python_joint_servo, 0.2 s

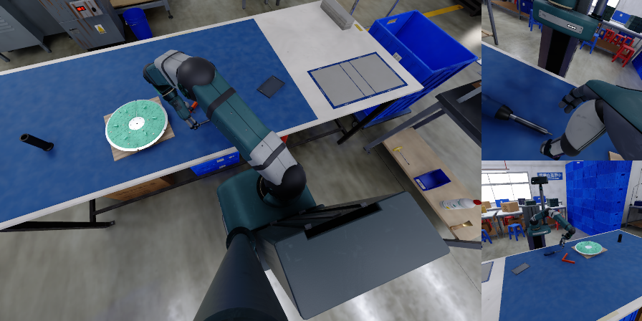R joints -28 58 66 93 -142, 515 209 64, 9 -37 -92, -99 2 -11, 65, tips 15 7 124, 21 88 126, 4 87 125. Torso joints 556. Base. Camera -7 155 721, 34 -12 -93, -33 -95 0
arm.servo_j([-0.497, 1.009, 1.145, 1.623, -2.481])
arm.gripper.move(0.065)
arm.move_thumb(0.015, 0.007, 0.124)
arm.move_index(0.021, 0.088, 0.126)
arm.move_middle(0.004, 0.087, 0.125)
torso.move(0.556)
base.move(0.000, 0.000, 0.000)

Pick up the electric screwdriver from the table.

arm.servo_j([-0.472, 0.903, 1.311, 1.407, -2.170])
arm.gripper.move(0.030)
arm.move_thumb(0.016, 0.035, 0.120)
arm.move_index(0.021, 0.069, 0.124)
arm.move_middle(0.004, 0.077, 0.123)
